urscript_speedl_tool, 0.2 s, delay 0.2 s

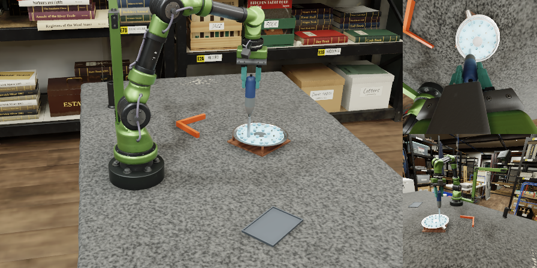R 167 544 1540, 2 100 4, 99 -1 -13, 34. Camera 1534, 0 43 90, 100 -1 0

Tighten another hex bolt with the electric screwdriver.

speedl(in_tool([0.000, 0.000, 0.000, 0.00, 0.00, 0.00]), a=5)
rq_move(255)
